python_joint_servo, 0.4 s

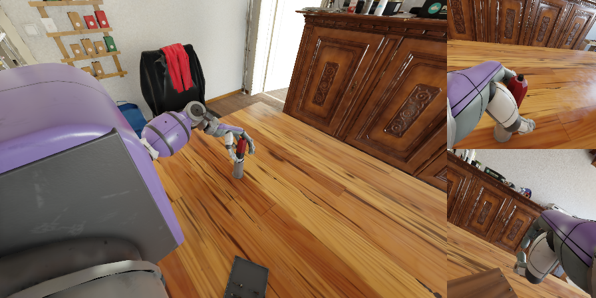R joints 28 62 12 121 49 -51 27, 539 -350 303, 52 13 -85, 85 0 52, 2, tips 18 34 107, 18 59 108, 6 43 74, -10 41 66. L joints 27 50 14 84 94 -70 -2, 473 378 131, -2 -70 -71, -100 0 3, 56, tips 15 -11 124, 24 -82 125, 7 -82 125, -10 -41 67. Torso joints 432. Base. Head 52 42. Camera 138 66 562, 46 59 -67, 79 -62 0
right.servo_j([0.495, 1.076, 0.213, 2.106, 0.863, -0.883, 0.479])
right.gripper.move(0.002)
right.move_thumb(0.018, 0.034, 0.107)
right.move_index(0.018, 0.059, 0.108)
right.move_middle(0.006, 0.043, 0.074)
right.move_ring(-0.010, 0.041, 0.066)
left.servo_j([0.478, 0.865, 0.249, 1.473, 1.641, -1.224, -0.043])
left.gripper.move(0.056)
left.move_thumb(0.015, -0.011, 0.124)
left.move_index(0.024, -0.082, 0.125)
left.move_middle(0.007, -0.082, 0.125)
left.move_ring(-0.010, -0.041, 0.067)
torso.move(0.432)
base.move(0.000, 0.000, 0.000)
head.move(0.904, 0.728)

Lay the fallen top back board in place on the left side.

left.servo_j([0.535, 0.898, 0.252, 1.352, 1.683, -1.285, -0.120])
left.move_index(0.024, -0.082, 0.126)
left.move_middle(0.007, -0.083, 0.126)
left.move_ring(-0.010, -0.040, 0.066)
head.move(0.902, 0.728)
